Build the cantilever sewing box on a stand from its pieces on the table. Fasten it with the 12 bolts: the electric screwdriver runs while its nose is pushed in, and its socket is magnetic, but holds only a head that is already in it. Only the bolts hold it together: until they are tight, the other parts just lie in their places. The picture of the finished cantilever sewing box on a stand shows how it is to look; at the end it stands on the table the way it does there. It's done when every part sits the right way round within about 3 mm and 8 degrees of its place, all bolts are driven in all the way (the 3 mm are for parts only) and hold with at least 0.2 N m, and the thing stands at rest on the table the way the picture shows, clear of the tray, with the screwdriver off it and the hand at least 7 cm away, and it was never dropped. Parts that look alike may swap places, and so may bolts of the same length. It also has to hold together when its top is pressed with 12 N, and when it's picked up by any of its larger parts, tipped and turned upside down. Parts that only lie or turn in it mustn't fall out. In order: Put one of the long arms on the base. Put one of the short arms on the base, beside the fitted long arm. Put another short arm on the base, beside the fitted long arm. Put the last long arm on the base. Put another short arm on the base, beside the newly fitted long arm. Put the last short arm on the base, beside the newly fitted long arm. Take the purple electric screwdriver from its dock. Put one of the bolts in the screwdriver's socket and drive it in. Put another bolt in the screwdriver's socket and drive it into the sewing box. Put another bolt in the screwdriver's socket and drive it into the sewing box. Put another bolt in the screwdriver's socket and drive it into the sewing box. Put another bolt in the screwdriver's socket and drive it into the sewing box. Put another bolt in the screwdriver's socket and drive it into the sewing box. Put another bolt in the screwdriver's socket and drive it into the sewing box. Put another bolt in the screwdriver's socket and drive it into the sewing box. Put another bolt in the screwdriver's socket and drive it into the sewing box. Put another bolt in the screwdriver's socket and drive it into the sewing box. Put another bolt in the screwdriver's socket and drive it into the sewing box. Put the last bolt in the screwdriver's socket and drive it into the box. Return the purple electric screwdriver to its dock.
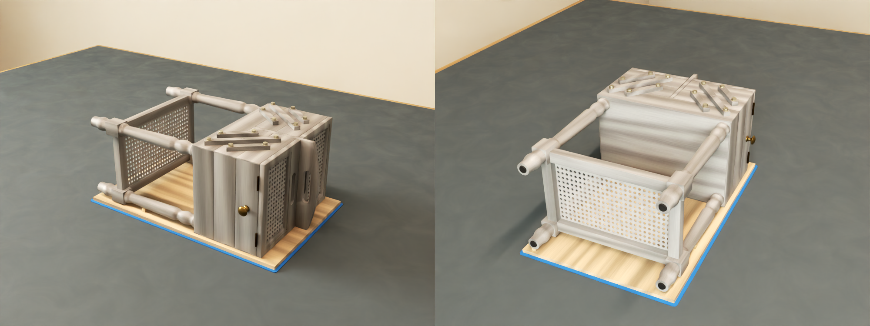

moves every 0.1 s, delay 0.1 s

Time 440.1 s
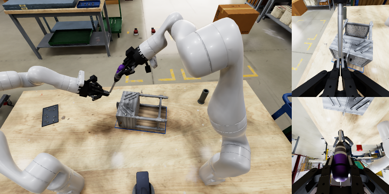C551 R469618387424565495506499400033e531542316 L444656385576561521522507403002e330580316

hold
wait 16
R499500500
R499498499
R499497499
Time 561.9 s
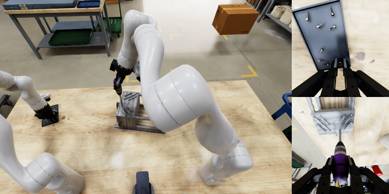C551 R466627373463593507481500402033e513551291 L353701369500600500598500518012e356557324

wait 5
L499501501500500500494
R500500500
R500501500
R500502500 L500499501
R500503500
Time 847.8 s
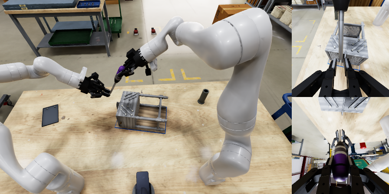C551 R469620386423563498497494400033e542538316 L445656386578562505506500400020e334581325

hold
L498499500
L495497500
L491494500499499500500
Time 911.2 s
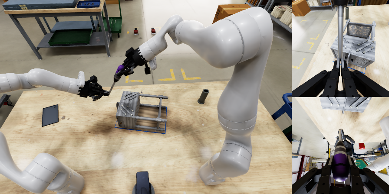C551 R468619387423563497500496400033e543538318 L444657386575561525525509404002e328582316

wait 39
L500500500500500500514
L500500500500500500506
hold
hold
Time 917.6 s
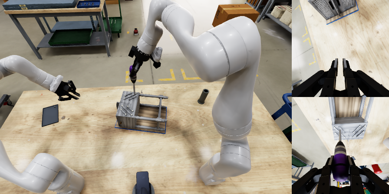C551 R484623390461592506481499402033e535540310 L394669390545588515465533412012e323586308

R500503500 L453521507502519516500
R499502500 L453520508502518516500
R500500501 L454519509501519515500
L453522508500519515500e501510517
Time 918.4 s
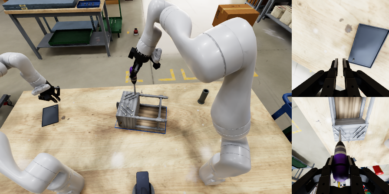C551 R484625391462592507481499402033e533540310 L355685396511599503415511448012e324593318

L474519505498512509500e501511513
L481517503499507506500
L491513502499504504500
L496508502
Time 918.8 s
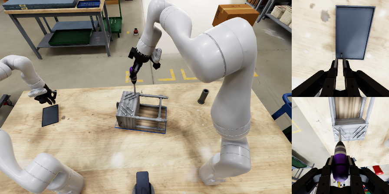C551 R484625391462592507481499402033e533540310 L344693398501600500408501461012e323598322

hold
L499501500
hold
hold
hold
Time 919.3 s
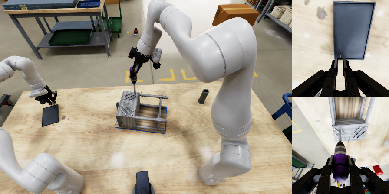C551 R484625391462592507481499402033e533540310 L344695398499600499408499462012e324598324

hold
hold
hold
hold
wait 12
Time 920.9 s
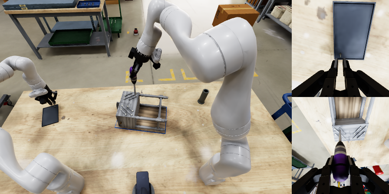C551 R484625391462592507481499402033e533540310 L344695398499600499408499462012e324598324

hold
hold
hold
hold
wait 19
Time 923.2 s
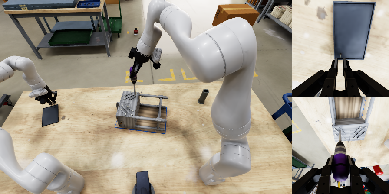C551 R484625391462592507481499402033e533540310 L344695398499600499408499462012e324598324

hold
hold
hold
hold
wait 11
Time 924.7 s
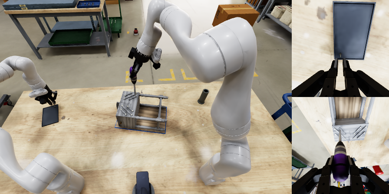C551 R484625391462592507481499402033e533540310 L344695398499600499408499462012e324598324

hold
hold
hold
hold
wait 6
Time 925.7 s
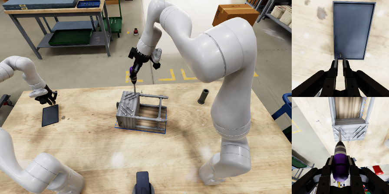C551 R484625391462592507481499402033e533540310 L344695398499600499408499462012e324598324

hold
R501500500 L500501499
L500504498
R502501500 L501506496
R501502500 L502508495
R500504500 L502507495501499500500
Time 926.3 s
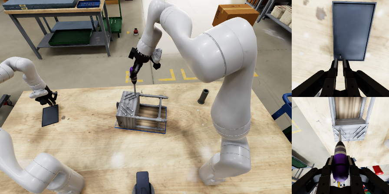C551 R484625391462592507481499402033e533540310 L344696397499600499408499462012e323599323

R500505500 L501507496
R500504500 L501505498
R500501500 L501504500
L501503500
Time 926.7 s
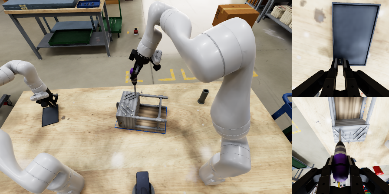C551 R484627391462592507481499402033e533540311 L345699396499600500408499461012e323599322

L501503500
L500502500500503500500
L498501500500508500500
L497500500500512500500
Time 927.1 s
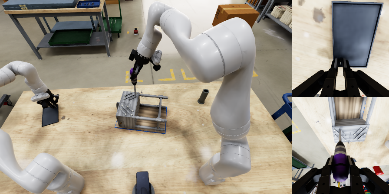C551 R484627391462592507481499402033e533540310 L345700395499600500407499462012e322600322

L497500499500513500500
L498501499500511500500
L498503500500506500500
L499503500
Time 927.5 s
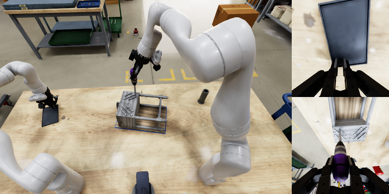C551 R484627391462592507481499402033e533540310 L344700395499600500402499479012e322601321

L500503500500501500500
Le499505501
hold
hold
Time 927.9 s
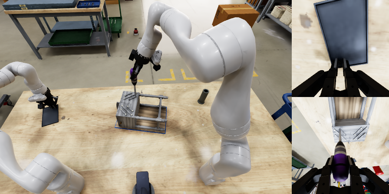C551 R484627391462592507481499402033e533540310 L344701395499600500402499481012e321602322

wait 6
L500501500500500500495
hold
R501500500
R501501500 L500501499500500500497
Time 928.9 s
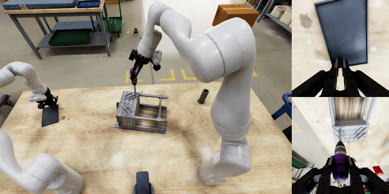C551 R484627391462592507481499402033e533540310 L344701395500600500402500481006e321603322

R500503501
R500504501
R500505500
R500506500501500500500
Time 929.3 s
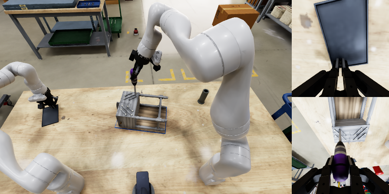C551 R484628391462592506481499402033e533541311 L344701395500600500402500481006e321603321

R499506500
L500500499
R499506499 L499500498
L499499497
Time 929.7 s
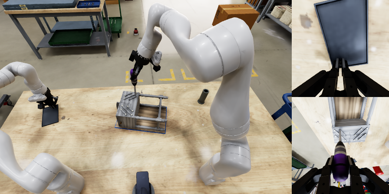C551 R484628391462592506481499402033e533541311 L344701395500600500402500481006e321603321

R500505499 L499499496
R501505499 L500499495
L501500495
R501505500 L501500496
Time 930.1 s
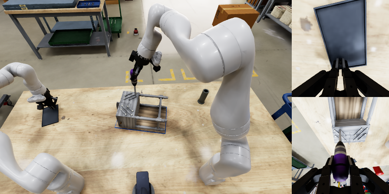C551 R484629391462592507481499402033e533540311 L344701393499600500402500481006e321602320

R500505501 L501500498500500500507
hold
hold
hold
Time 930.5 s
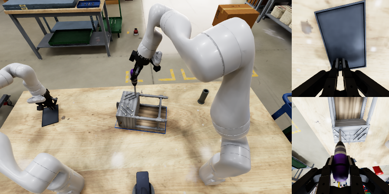C551 R484629391462592506481499402033e533541311 L344701392499600500402499481014e320602319

R500505500
hold
R499505500
hold
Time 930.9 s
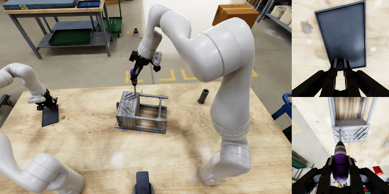C551 R484629391462592507481499402033e533541311 L344701392499600500402499481013e320602319

R500506500
hold
hold
L500500502
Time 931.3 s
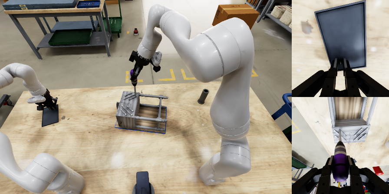C551 R484629391462592507481499402033e533541311 L344701392499600500402499481013e320602319

R500506500 L500500504
L500500505
L499500505
L499500505
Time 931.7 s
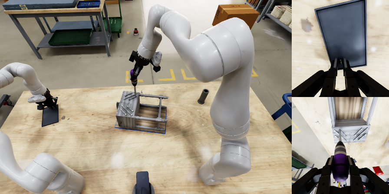C551 R484629391462592507481499402033e533541311 L344701394499600500402500481013e321602320

L500501504
L499501502
L499501501
L499501500
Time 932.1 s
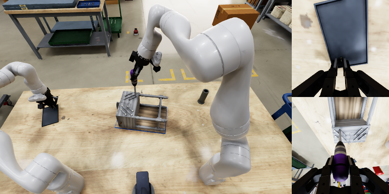C551 R484629391462592507481499402033e533541311 L344701395500600500402500482013e321602322

L500501500500500500487
hold
R501506500
hold
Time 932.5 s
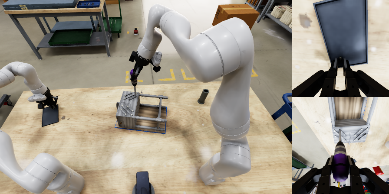C551 R484629391462592507481499402033e533541311 L344701395499600500402500481010e321602322

L500499500
hold
hold
L499502500
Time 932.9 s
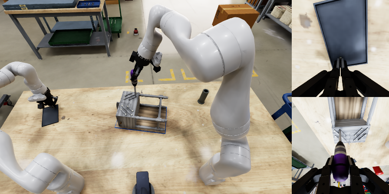C551 R484629391461592507481499402033e533540311 L344701395500600500402500481002e321602322

hold
hold
hold
R500505500
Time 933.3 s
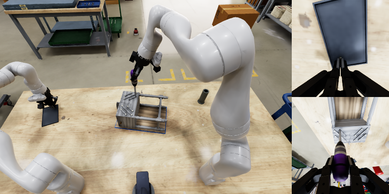C551 R484629391461592507481499402033e533540311 L343701395500600500402500482002e321603322

hold
hold
hold
hold
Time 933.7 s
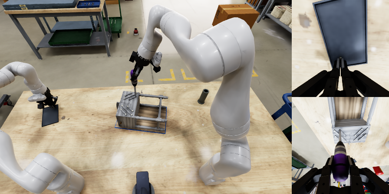C551 R484630391461592507481499402033e533540311 L343701395500600500402500482002e321603322

hold
hold
R500505500
hold
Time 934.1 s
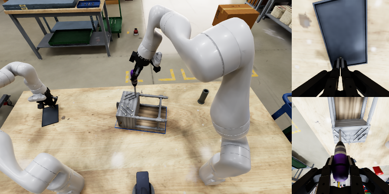C551 R484630391461592507481499402033e533541311 L343701395500600500402500482002e321603322

hold
hold
R501506500
hold
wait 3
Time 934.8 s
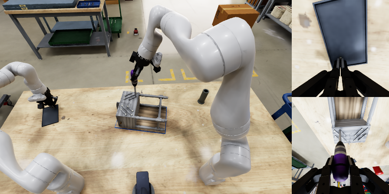C551 R484630391461592507481499402033e533540311 L343701395500600500402500482002e321603322

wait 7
R500504500 L500499500
R500502500 L501496499
R500498499 L503490499500498499500
R500495499 L506485499500497498500
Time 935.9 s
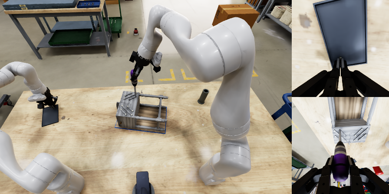C551 R484629391461592507481499402033e533540311 L344701395500600500402500481002e321602321

R500490500 L515482498500494496500e501493497
R501484501 L525479497499490493500
R501483501 L536479497499485491500
R500490500 L544479496499482489500
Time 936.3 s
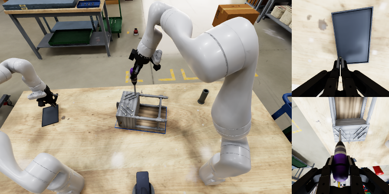C551 R484625391462592507481500402033e534540310 L350693394505600500404505472002e322598320

R499494500 L549482495498481487500e501495496
L549481495497481486500
L549482495496481486500
R500499500 L549481496495481486500
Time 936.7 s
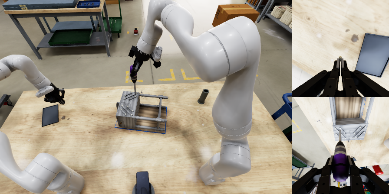C551 R484623391462592507481500402033e534540310 L369685392522598501417519447002e323595319

R500499500 L549480496494481486500e501497500
L549480497494482486500
L549481497493482487500
L548482497492482486500
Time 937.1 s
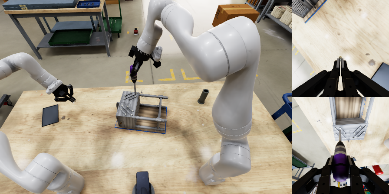C551 R484623391462592507481500402033e534540310 L390677391539592502440527425002e324592318

L548482497491483486500
L548482497491483486500
L549480496490484486500e501501503
L548479494489484486500
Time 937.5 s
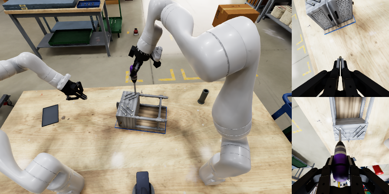C551 R484623391462592507481500402033e534540310 L410669389555583502467525409002e326589320

L549480494488485486500
L550482495488485486500
L545484496489487487500
L537484496490489488500
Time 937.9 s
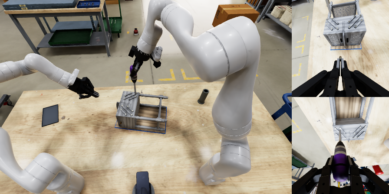C551 R484623391462592507481500402033e534540310 L431661387569572503492512401002e328588322

L528488497492492491500
L519493499495495494500
L511497500498497496500
hold
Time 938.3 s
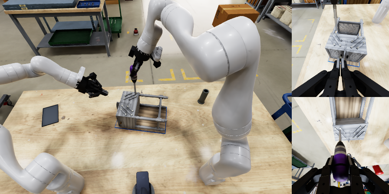C551 R484623391462592507481500402033e534540310 L443656386577563504505500400002e329588325

hold
L499500501500500500500
hold
hold
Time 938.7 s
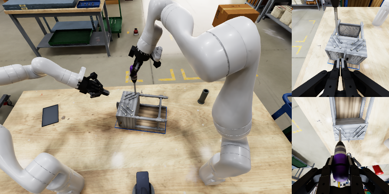C551 R484623391462592507481500402033e534540310 L444656386579562505506499400002e329589325

hold
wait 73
R499497499500498501500
R497495499500495503500
R493492498501490507500
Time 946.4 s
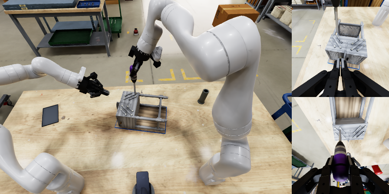C551 R484622391461592506483499401033e535540310 L444656386579562505506499400002e329589325

R490489496501485511500
R487486494502481514500
R485484494503479517500e523496521
R483484493504478518500e527497525
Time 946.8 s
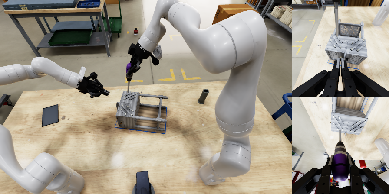C551 R479618389446584497506501400033e539539315 L444656386578562505506499400002e329589325

R483484493505479519500e525499526
R483488493504482517500e519502524
R486494495503487513500
R489500497502491509500
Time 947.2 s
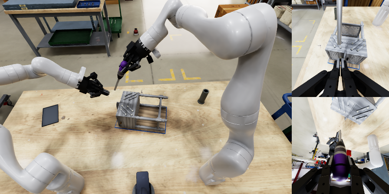C551 R472613387429569484533512406033e549538325 L444656386578562505506499400002e329589325

R493503499502496505500
R496504500501499502500
R498503500
R499501500
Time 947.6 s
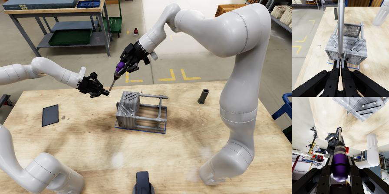C551 R469614386426565482537516409033e549540328 L444656386579562505506499400002e329589325

hold
hold
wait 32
R500502500
R499506499
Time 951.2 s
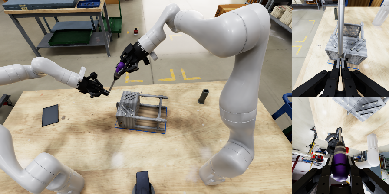C551 R469614386426565482537516409033e548540328 L444656386579562505506499400002e329589325

R498507499
R497505500 L500499500
R498504501
R498504500
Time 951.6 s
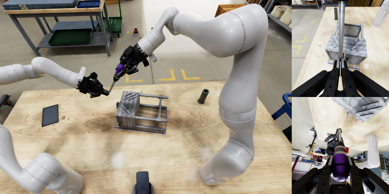C551 R468617386426565482537516409033e548540329 L444656386579562504506499400002e329589325

R499503500
R499502500
L501499500
hold
